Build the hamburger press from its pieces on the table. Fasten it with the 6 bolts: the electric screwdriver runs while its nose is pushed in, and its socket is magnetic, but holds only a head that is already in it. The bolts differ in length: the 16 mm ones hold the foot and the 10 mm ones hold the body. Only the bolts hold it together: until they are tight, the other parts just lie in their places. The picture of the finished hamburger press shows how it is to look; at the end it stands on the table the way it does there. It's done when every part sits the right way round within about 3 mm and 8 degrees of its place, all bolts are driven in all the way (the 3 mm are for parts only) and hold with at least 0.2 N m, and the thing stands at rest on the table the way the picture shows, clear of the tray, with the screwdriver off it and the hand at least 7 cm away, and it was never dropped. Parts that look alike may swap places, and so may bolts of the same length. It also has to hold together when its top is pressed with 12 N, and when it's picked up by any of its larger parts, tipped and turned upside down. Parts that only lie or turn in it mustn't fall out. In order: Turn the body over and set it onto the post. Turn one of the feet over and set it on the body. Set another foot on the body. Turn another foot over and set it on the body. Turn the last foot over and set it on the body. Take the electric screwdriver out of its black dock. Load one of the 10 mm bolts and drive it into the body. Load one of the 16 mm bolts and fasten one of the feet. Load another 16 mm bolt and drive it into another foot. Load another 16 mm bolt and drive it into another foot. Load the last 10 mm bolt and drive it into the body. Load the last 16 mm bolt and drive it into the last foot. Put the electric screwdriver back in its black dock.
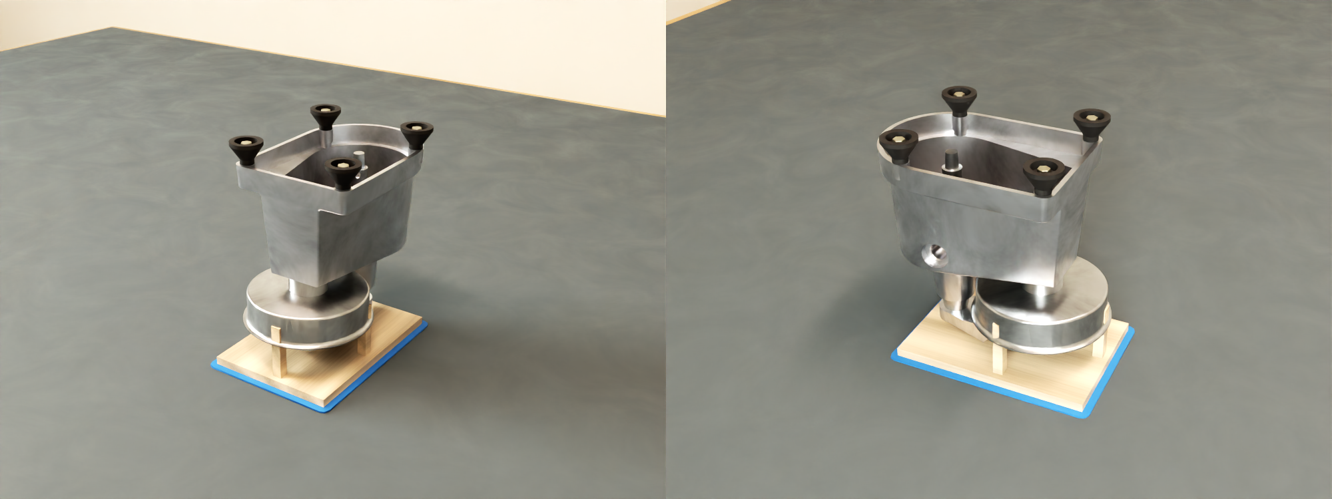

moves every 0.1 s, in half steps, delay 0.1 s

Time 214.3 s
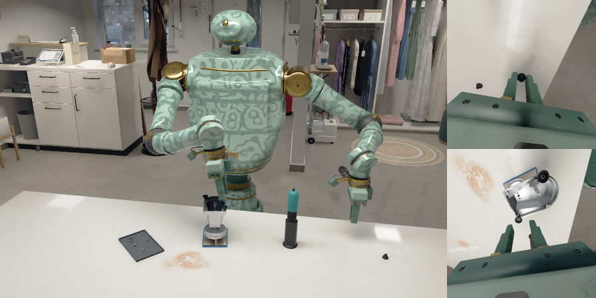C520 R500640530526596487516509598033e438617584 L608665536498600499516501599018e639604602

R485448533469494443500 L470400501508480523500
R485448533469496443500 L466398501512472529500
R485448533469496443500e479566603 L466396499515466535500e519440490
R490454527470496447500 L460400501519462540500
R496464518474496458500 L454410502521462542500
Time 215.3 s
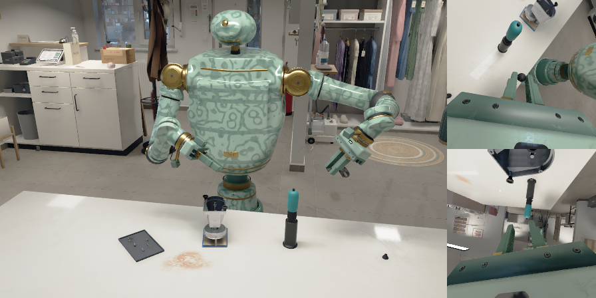C520 R499623539579547461525534591030e434639617 L579623537436576513468459585018e644587596

R502502500 L388490496539472539500
L388490494539474537500
L388488496541476538500
L392486497541480536500
L394488499537482533500
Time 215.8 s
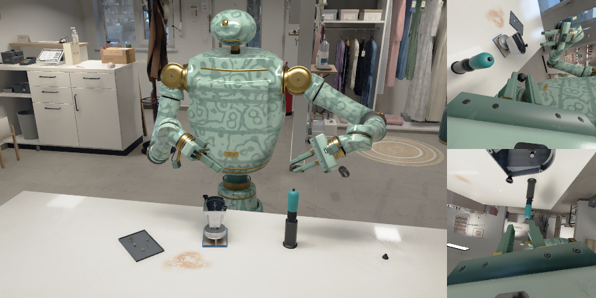C520 R499624539579547461525533591030e435639617 L552620536414548518470425559018e636600590

L394494499530486527500
L396500499522490520500e440562477
L398504497515494513500
L404510500
L409514502502498502500
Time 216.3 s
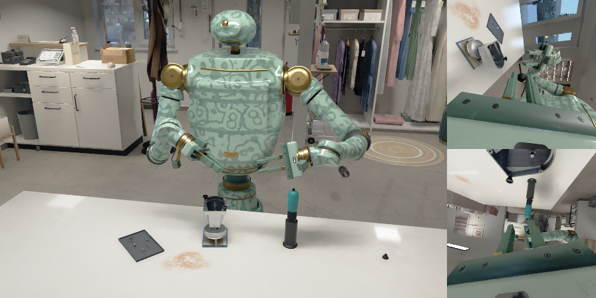C520 R499624539579547461525533591030e435640617 L525620535406527519482409538018e622616584

L417516507
L429516508
L445514507
L463510505
L475508506
